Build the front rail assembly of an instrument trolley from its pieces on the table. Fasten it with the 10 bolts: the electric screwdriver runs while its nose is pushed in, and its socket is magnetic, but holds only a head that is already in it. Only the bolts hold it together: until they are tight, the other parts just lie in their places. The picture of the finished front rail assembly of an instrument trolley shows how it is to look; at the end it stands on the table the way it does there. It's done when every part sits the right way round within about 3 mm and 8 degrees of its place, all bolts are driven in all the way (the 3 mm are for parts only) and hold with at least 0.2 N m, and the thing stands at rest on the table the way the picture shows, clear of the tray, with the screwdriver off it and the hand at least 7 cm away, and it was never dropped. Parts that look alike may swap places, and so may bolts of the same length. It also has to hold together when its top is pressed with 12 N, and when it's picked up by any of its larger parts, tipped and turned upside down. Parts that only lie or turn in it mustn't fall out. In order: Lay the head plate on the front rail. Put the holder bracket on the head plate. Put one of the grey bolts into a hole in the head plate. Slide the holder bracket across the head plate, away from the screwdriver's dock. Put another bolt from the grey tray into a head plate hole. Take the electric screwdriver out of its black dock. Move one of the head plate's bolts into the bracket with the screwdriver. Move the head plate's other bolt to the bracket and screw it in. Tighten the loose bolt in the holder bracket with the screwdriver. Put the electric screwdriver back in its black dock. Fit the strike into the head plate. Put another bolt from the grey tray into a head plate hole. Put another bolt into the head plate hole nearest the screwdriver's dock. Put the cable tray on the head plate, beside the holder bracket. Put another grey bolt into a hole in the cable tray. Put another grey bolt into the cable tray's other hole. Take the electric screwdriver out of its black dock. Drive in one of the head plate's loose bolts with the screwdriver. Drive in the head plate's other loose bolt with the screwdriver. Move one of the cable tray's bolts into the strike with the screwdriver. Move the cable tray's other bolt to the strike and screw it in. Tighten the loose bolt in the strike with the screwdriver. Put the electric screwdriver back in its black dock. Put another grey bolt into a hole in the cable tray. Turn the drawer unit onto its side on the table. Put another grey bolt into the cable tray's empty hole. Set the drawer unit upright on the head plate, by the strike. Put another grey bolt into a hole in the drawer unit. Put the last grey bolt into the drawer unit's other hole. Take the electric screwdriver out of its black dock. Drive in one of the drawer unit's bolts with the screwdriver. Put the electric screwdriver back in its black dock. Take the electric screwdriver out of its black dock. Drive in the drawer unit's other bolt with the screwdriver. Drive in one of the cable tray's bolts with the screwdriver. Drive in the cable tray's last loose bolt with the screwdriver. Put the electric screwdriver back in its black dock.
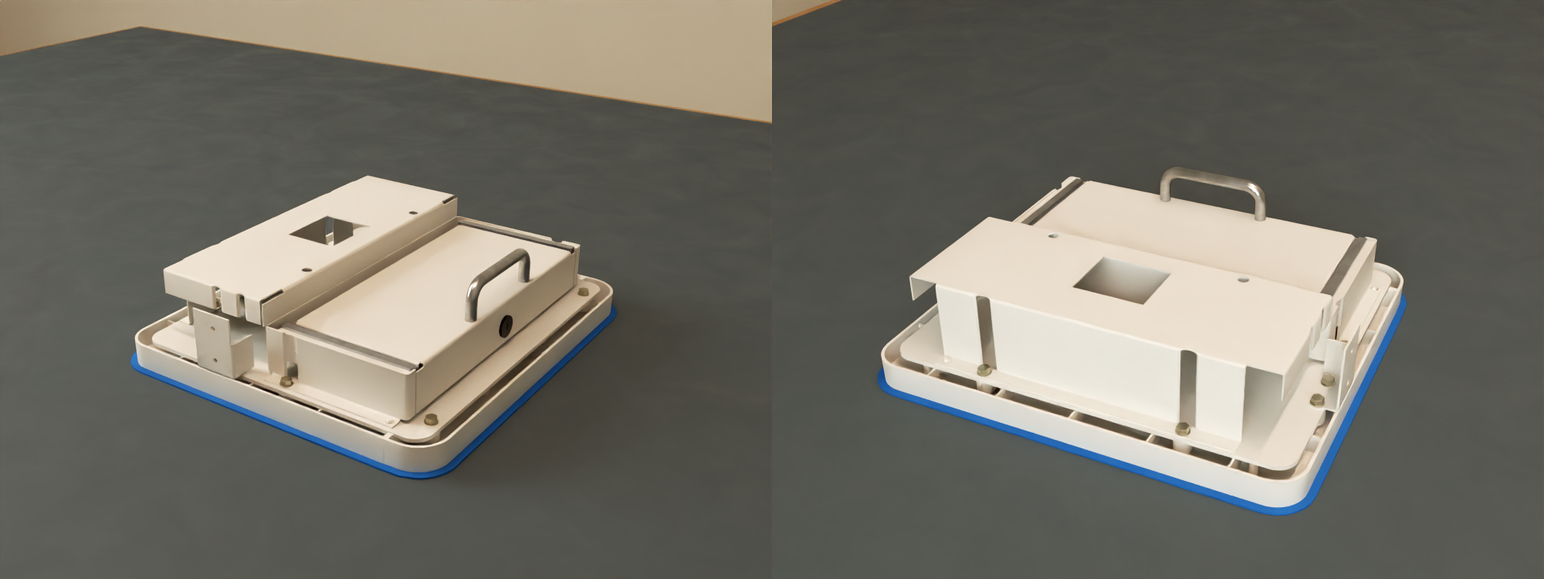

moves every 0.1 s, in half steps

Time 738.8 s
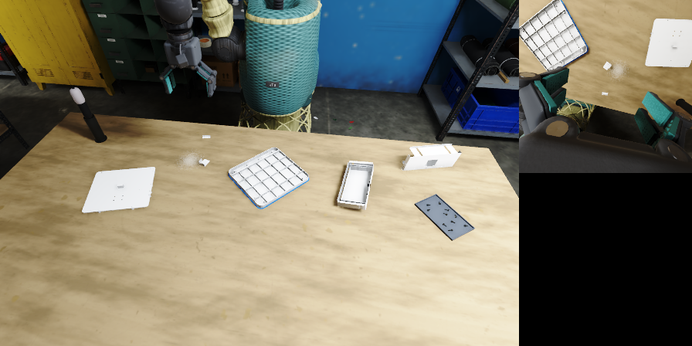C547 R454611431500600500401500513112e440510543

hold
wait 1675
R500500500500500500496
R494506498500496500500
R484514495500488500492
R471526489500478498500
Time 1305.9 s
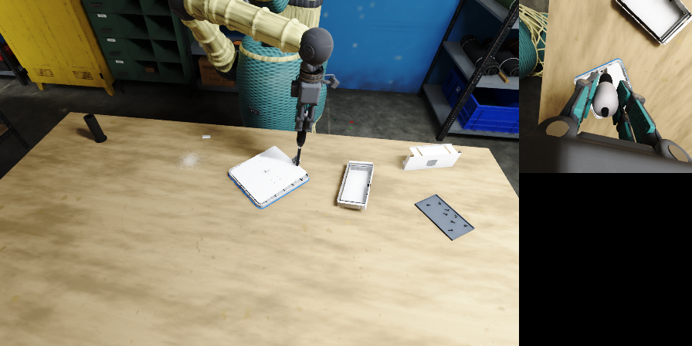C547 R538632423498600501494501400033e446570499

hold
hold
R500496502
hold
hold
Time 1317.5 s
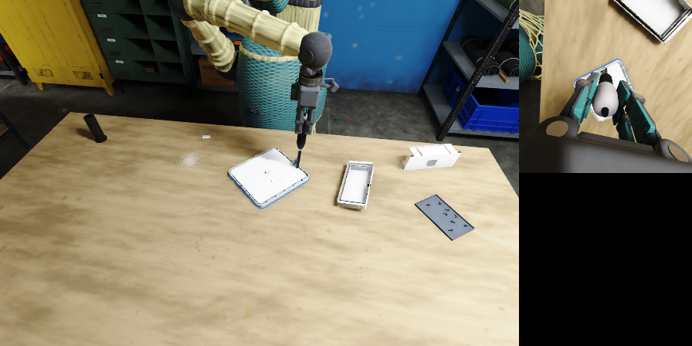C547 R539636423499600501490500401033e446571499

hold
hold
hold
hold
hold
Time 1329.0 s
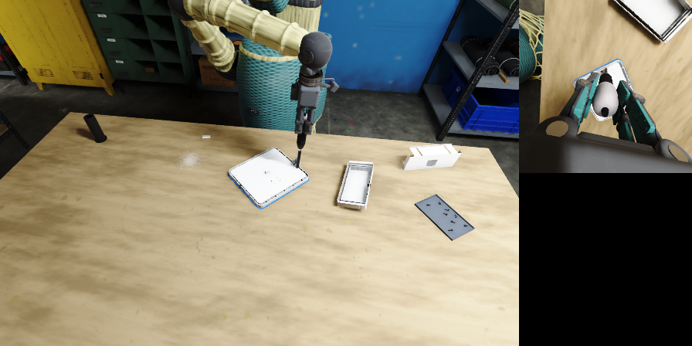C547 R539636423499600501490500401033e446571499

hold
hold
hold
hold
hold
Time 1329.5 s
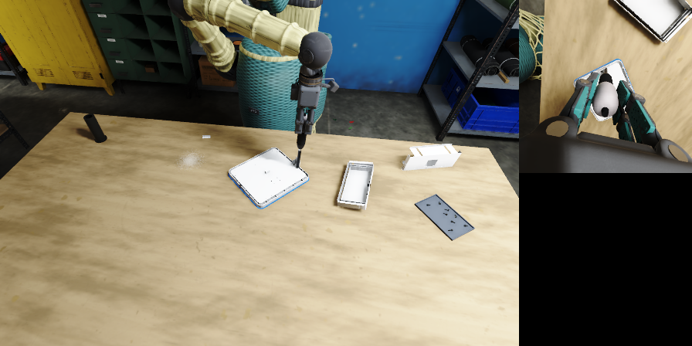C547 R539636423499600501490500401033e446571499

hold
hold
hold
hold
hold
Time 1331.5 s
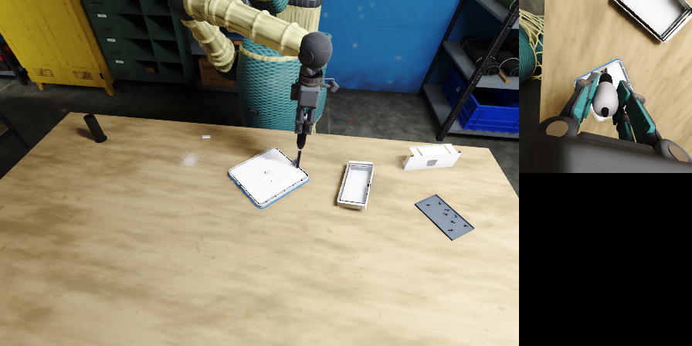C547 R539636423499600501490500401033e446571499

hold
hold
hold
hold
hold
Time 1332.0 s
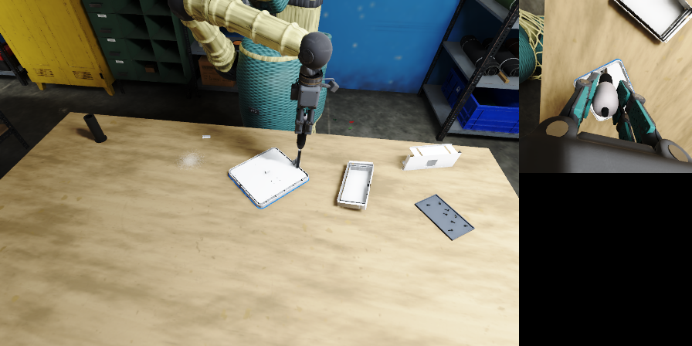C547 R539636423499600501490500401033e446571499

hold
hold
hold
hold
hold
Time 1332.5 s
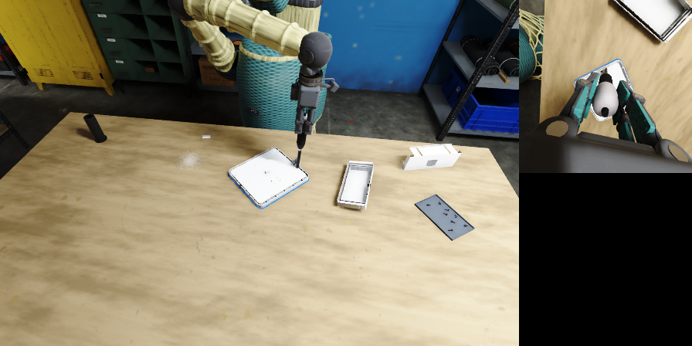C547 R539636423499600501490500401033e446571499

hold
hold
hold
hold
hold
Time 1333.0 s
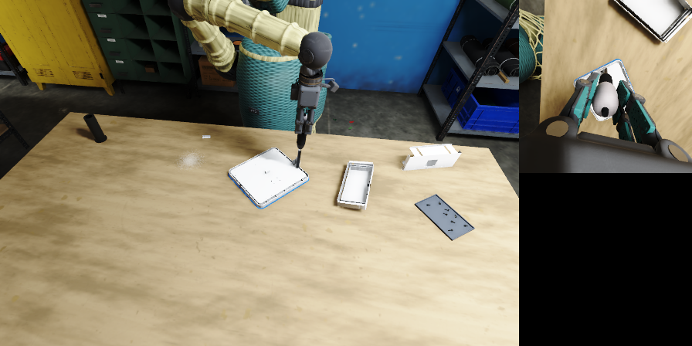C547 R539636423499600501490500401033e446571499

hold
hold
hold
hold
hold
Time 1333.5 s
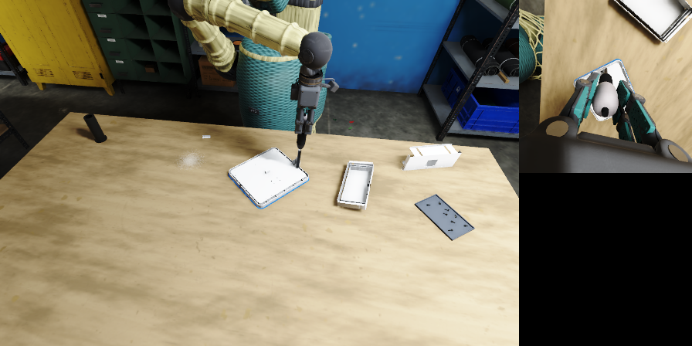C547 R539636423499600501490500401033e446571499

hold
hold
hold
hold
hold
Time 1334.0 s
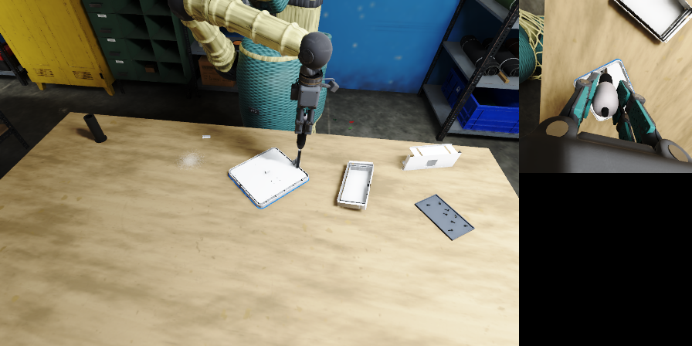C547 R539636423499600501490500401033e446571499

hold
hold
hold
hold
hold
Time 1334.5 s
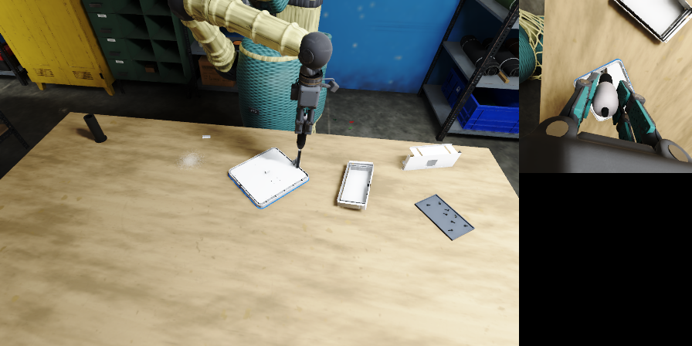C547 R539636423499600501490500401033e446571499

hold
hold
hold
hold
hold
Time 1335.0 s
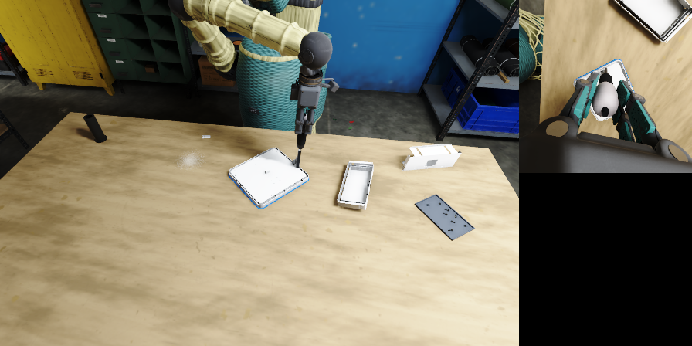C547 R539636423499600501490500401033e446571499

hold
hold
hold
hold
hold
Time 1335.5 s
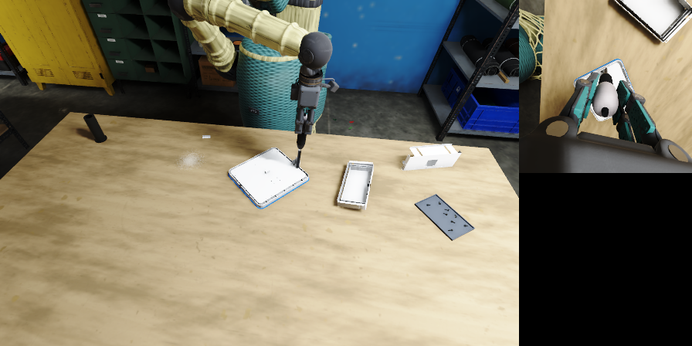C547 R539636423499600501490500401033e446571499

hold
hold
hold
hold
hold
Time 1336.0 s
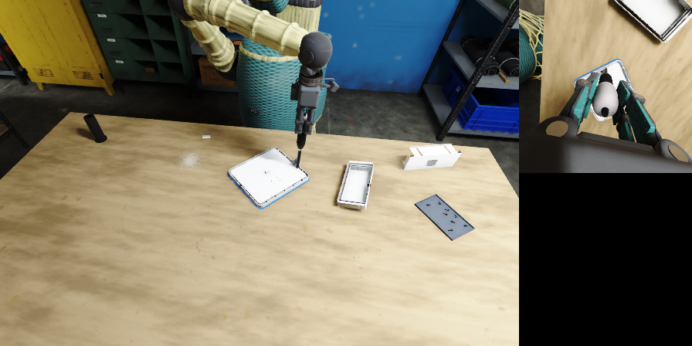C547 R539636423499600501490500401033e446571499

hold
hold
hold
hold
hold
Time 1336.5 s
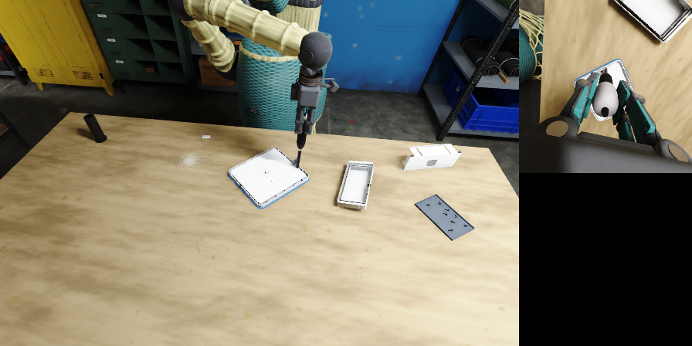C547 R539636423499600501490500401033e446571499

hold
hold
hold
hold
hold
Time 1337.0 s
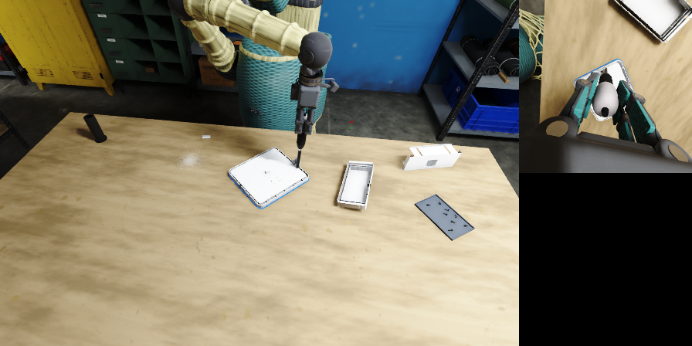C547 R539636423499600501490500401033e446571499

hold
hold
R500504500
R500500500
R500494500
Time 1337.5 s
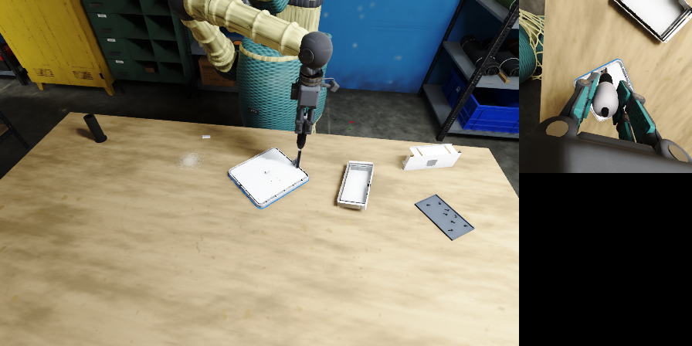C547 R539635423499600501490501401033e446571499

R500492500
R502486500
R502486502
R500490502
hold
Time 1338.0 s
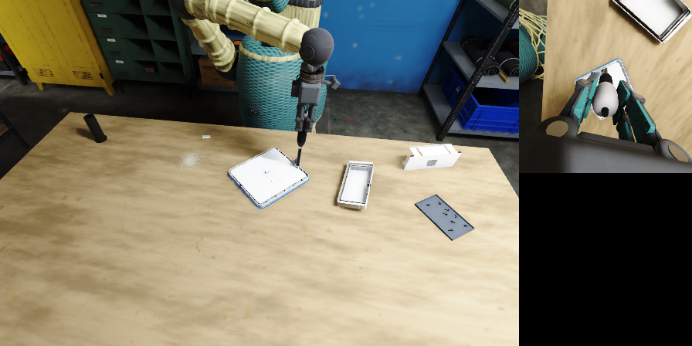C547 R539633423499600501490501401033e447570500

R500496500
hold
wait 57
R500496500
R496488500
R494484504500502498500
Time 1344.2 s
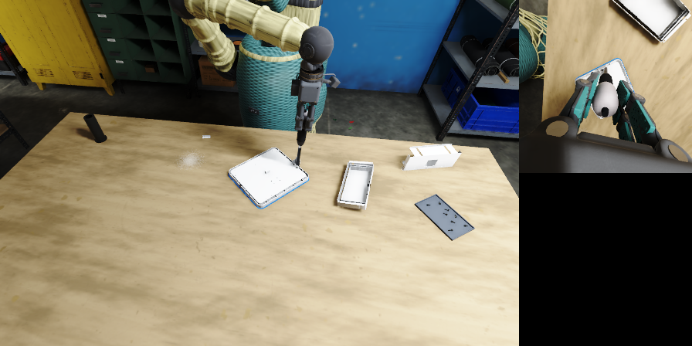C547 R538632423499600501490501401033e447570500

R492486508500504498500
R492490510500506498500
hold
hold
hold
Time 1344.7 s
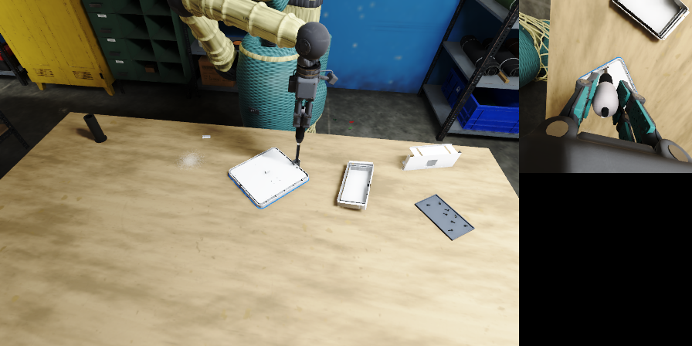C547 R537630425500600501487501401033e445569502

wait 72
R498500502
R496506506
R494510508
R494512508
R494512508
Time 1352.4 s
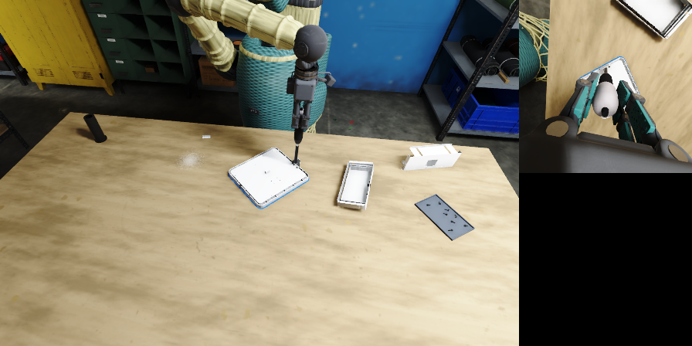C547 R536633426500600501487501401033e443568502

R496508506
R498504502
R498502500
R500502500e494506496
R500502500
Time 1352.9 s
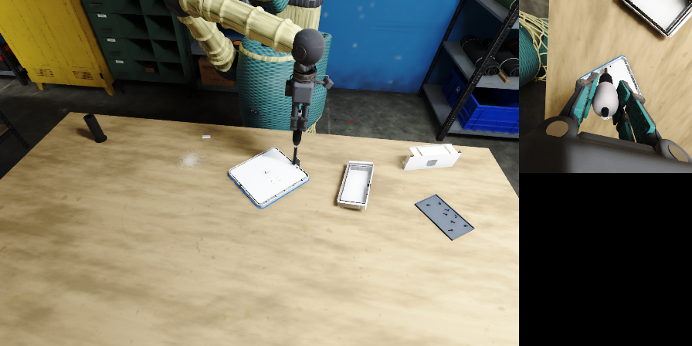C547 R535635427500600501487501401033e442569502

R500504500
R500504500
R500508500
R500510500
R502510500
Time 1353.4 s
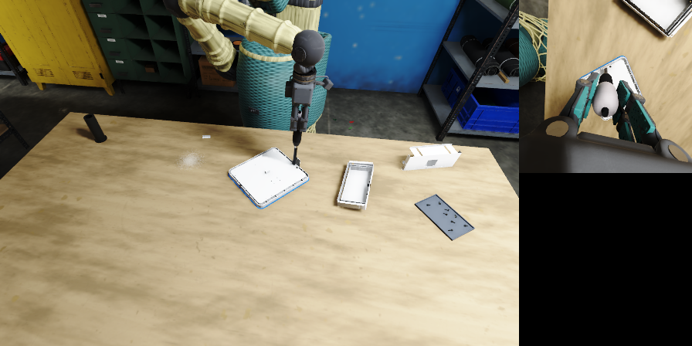C547 R535636427500600501487501401033e442569501

R502508500
hold
hold
hold
hold
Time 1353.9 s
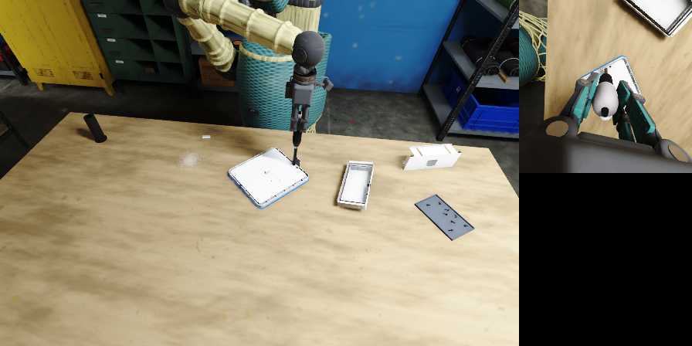C547 R535636427500600501487501401033e442570501

R500506498
hold
hold
R502506500498500500500
hold
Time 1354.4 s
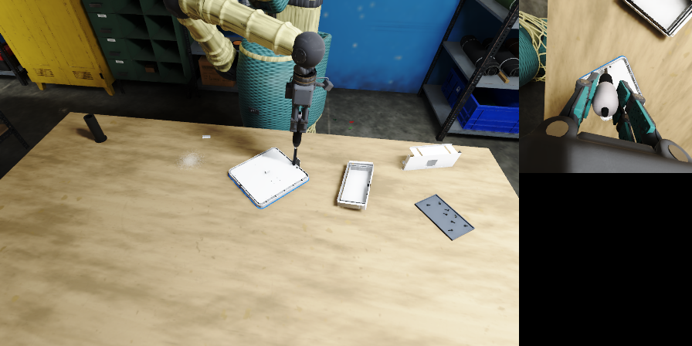C547 R535636426500600501487501401033e442570501

hold
R500506498
hold
hold
hold
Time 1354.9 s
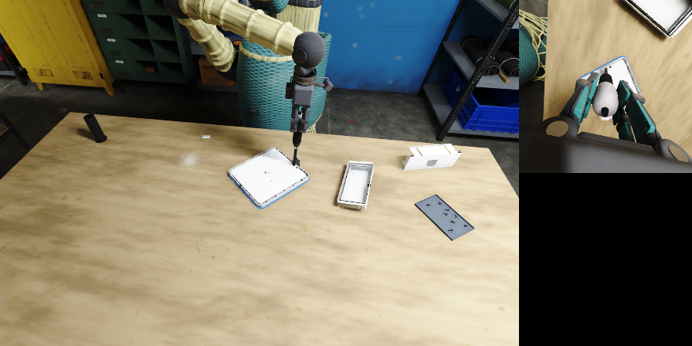C547 R535637426500600501488501401033e442570501

R500506500
hold
hold
R500508498
hold
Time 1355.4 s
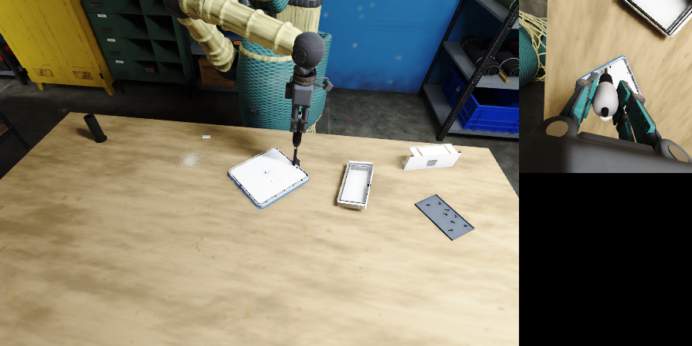C547 R535637426500600501487501401033e442570501

R500506498
hold
hold
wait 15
R500502498498498500500
R500468498498488500500
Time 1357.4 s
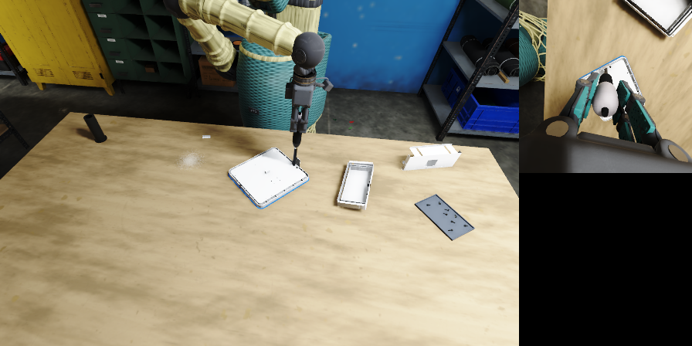C547 R535636426500600501487501401033e442570501

R500430496498478500500
R498444498498480500500e498498502
R500492500
R500518498
hold
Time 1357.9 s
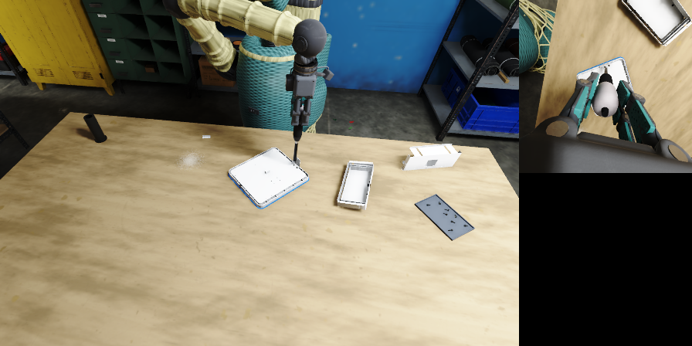C547 R535629425500600501499501400033e441570501

hold
hold
hold
hold
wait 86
R498486500
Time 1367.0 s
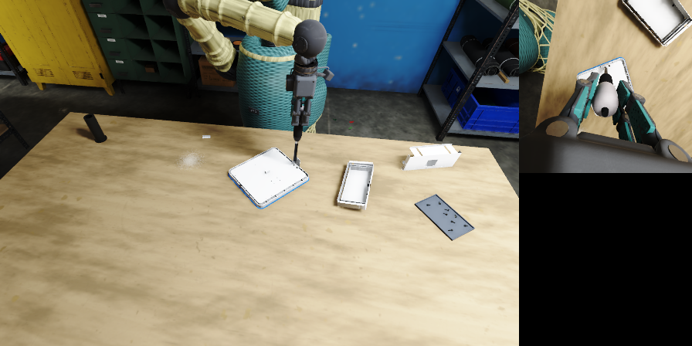C547 R535629426500600501499501400033e441570501

R494472500498502500500
R472468505494510502500
R443470511486518505500e466470548
R419476518482524507500
R409482522480526509500
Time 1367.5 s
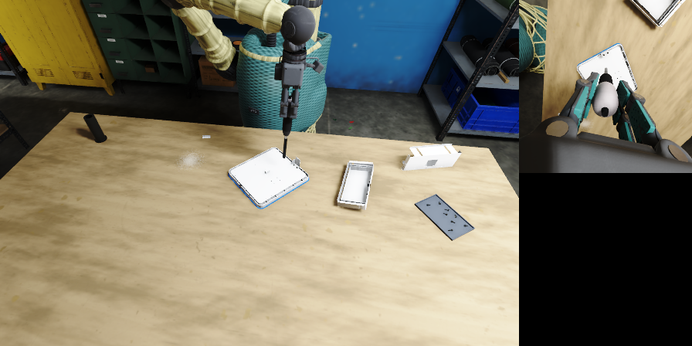C547 R524623428497600492487491401033e435564511

R405486520482528509500e454464580
R403486515481528511500
R401486513481528513500e471470573
R405486518483528515500
R405486518485528515500
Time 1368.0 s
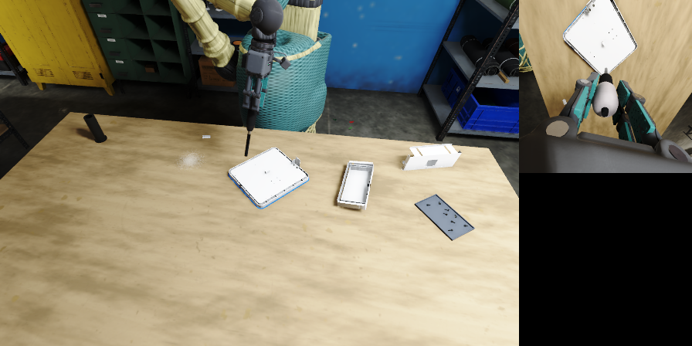C547 R497620432482596477464472411033e425555532

R403484517485528517500e489476566
R403482519487528517500
R405484522489526518500
R403486521491526518500e496486550
R399488521493526520500e476500533
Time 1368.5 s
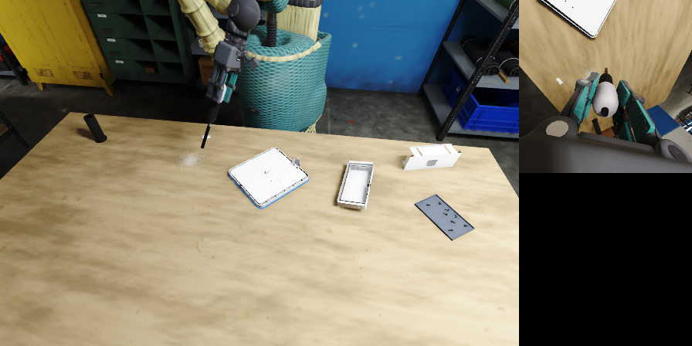C547 R471617437462588473449455426033e422549549

R395488519495526518500e461512518
R397490519497526518500e469508519
R399488521499524516500
R403486523501522516500e489498529
R403488523503520514500
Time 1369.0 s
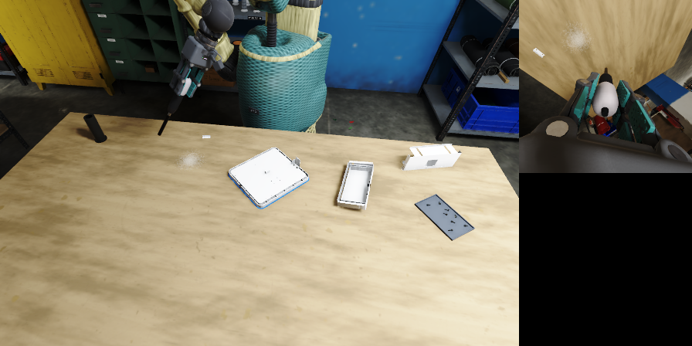C547 R442614443444581482441445440033e413551556

R403490521503520512500e485502523
R405488524506518510500
R405488524506516508500e475508521
R403488521506514504500
R403486521508512502500e465514520
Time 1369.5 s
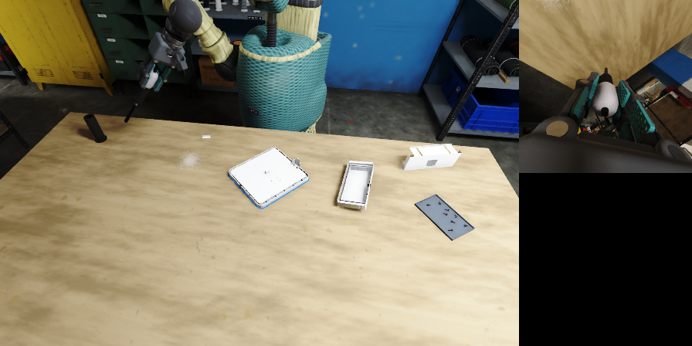C547 R415612449437577495436444447033e407553563

R405482522508508498500
R405482524508506496500
R405484522506504492500e453524526
R407488520507502488500
R405490520507500484500
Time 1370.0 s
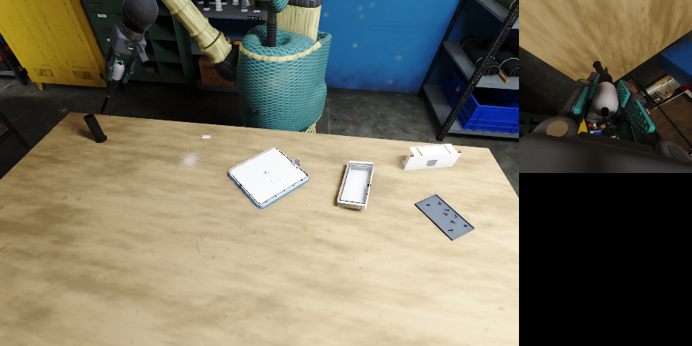C547 R389608455442582503430452447033e394559570

R407488520505496480500e445538527
R411486522503494476500e451536530
R409490524503494472500
R415488528501494470500
R415488528499494468500
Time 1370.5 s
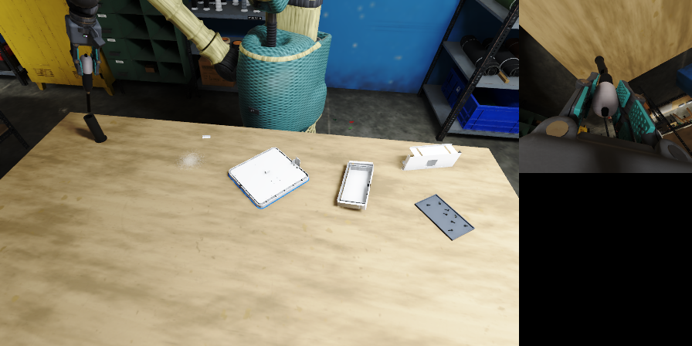C547 R364605461465593504423473442033e380569578

R415492526498494466500
R419492524498496466500e454548508
R427494523499496468500
R437498519499496470500
R461508512499498482500
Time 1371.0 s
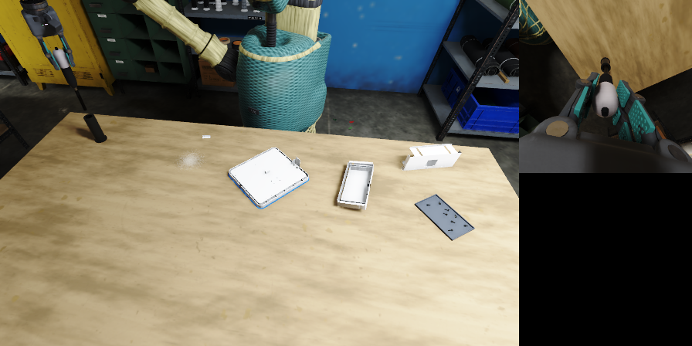C547 R343604467497600502421498439033e369581579

R484516505498500492500
R498512502
hold
hold
hold
hold
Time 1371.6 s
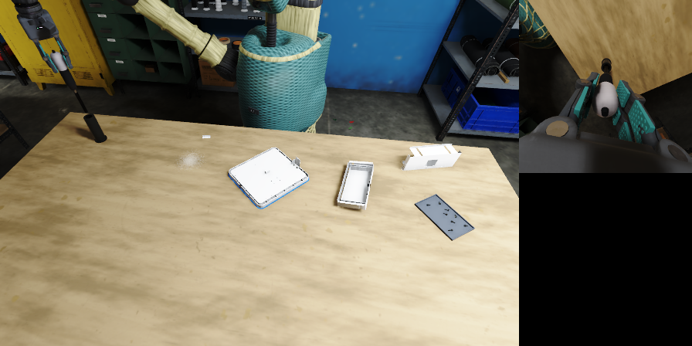C547 R340607468500600501421501439033e367583580

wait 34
R502502500
R502514500
R502530500
R502542498e484518509
R504550496
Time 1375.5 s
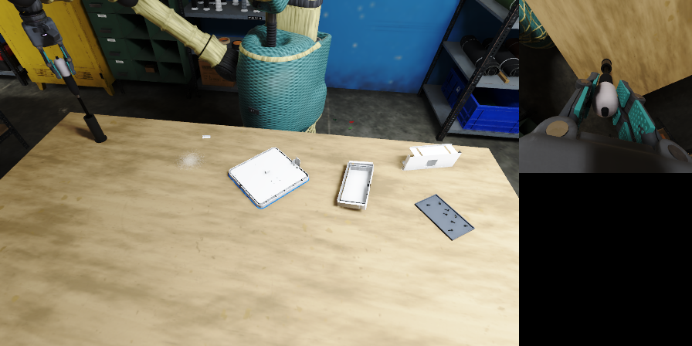C547 R340613468500600501421501439033e365585582

R502556496
R502556498
R502552500
R500546502e486520509
R500536502
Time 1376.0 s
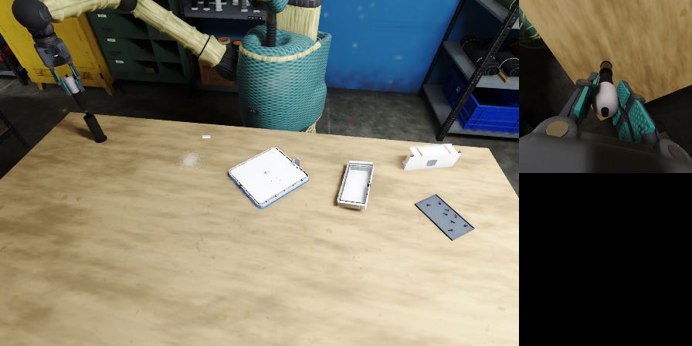C547 R341629467500600501421501439033e361590584

R498528502
R502526500
R502522498
R500518498
R500512498
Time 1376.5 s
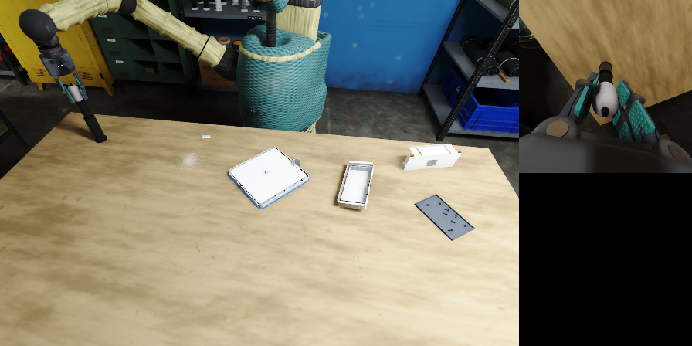C547 R340636467500600501421501439033e359593585

R502508500
R502506500
R500506500
hold
hold
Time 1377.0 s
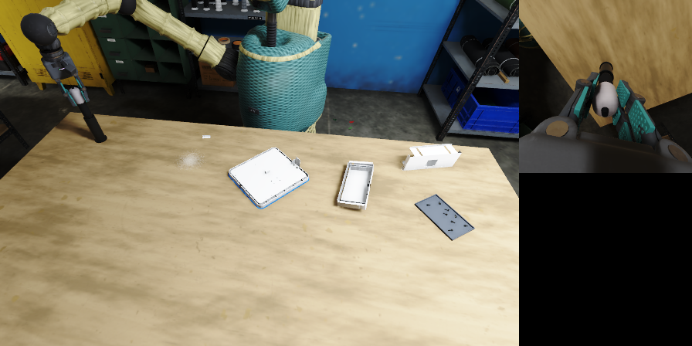C547 R340638468501600502421502439033e359593585

R500500498
hold
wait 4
R500502498498500502523
hold
R500500500
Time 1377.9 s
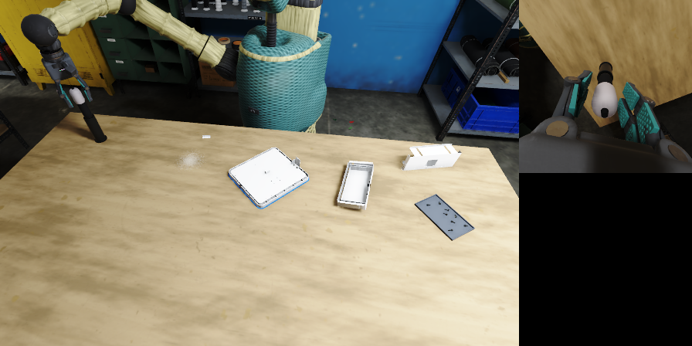C547 R340639467500600501421501439057e359593585

hold
R502498500
hold
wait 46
R502494500
R502478500e500498496
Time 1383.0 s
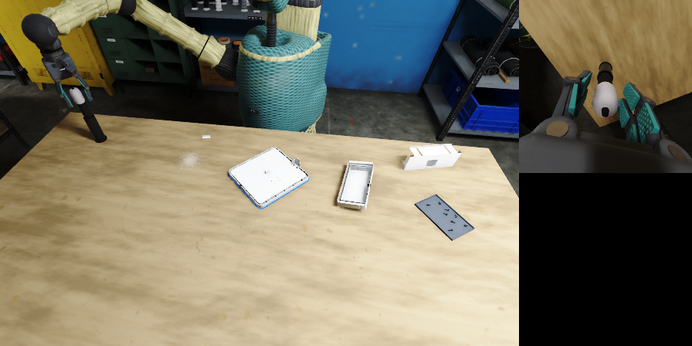C547 R340638467500600501421501439056e359593586

R502458500
R502438500
R506426500500502500500
R516424501502504498500e519474487
R536442500504508496503
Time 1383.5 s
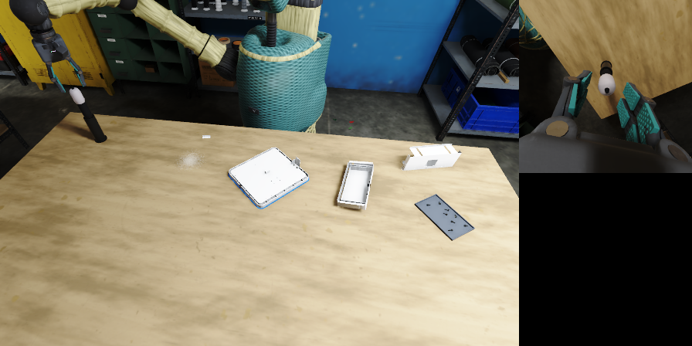C547 R341622468501600501420501440056e363588584

R570482497504516494500
R598510497506522494495
R606522499508524494500e516482501
R604526501510524496492
R600530503510524496500
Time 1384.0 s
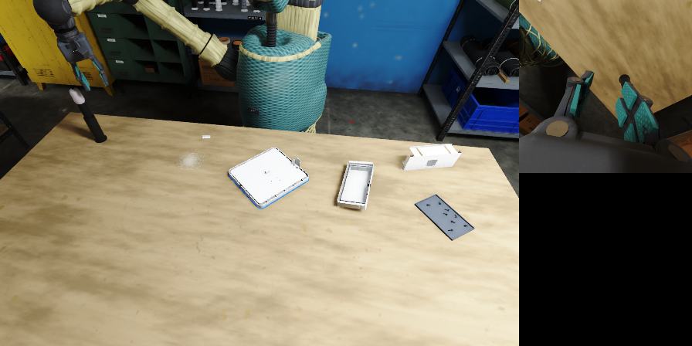C547 R365623468505600507410508457049e368582583

R600532505508524498500e516480497
R598534503508522500500
R596540500508520500495
R596544498508520502500
R592548496506518506500e525476477
